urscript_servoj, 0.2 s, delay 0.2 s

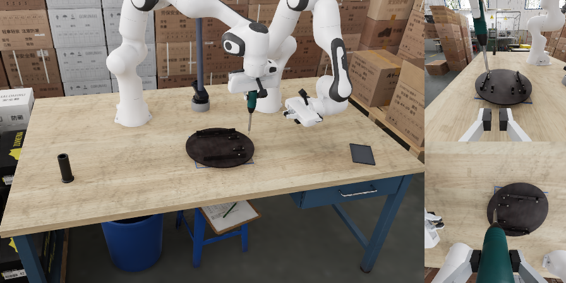R joints 57 15 -13 104 10 64 38, 483 91 304, -9 6 -99, 3 -100 -6, 36. L joints -20 16 0 146 71 90 16, 431 288 168, 3 -99 -10, -100 -3 0, 10. Camera 1710 -426 961, -80 23 -56, 26 97 4
servoj([0.9954, 0.2531, -0.2231, 1.8132, 0.1740, 1.1094, 0.6663]) # right
rq_move(140) # right
servoj([-0.3435, 0.2839, -0.0084, 2.5529, 1.2383, 1.5766, 0.2870]) # left
rq_move(224) # left

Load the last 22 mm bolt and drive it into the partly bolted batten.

servoj([0.8936, 0.0853, -0.2328, 2.0484, 0.1189, 1.0452, 0.1308]) # right
rq_move(170) # right
servoj([-0.3452, 0.2827, -0.0099, 2.5523, 1.2335, 1.5802, 0.2878]) # left
rq_move(223) # left
